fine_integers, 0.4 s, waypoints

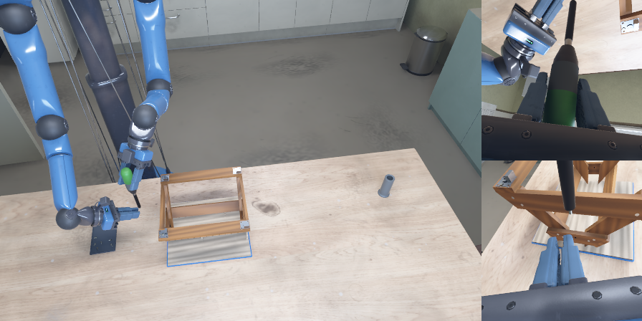R 562 -105 939, -1 87 -50, 100 1 0, 8. L 586 -89 1125, 35 -54 -77, 83 56 -2, 38. Base. Camera 1428 -93 2051, -60 29 -74, 46 89 -3
56184,-10540,93863,-15711,-15853,-9093,763,58607,-8906,112499,11581,22140,-4477,3797,0,0,0

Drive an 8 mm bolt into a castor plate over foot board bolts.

55738,-11562,92645,-16597,-16232,-8263,882,67579,-6018,113743,11393,22174,-4584,2855,-6,-12,0
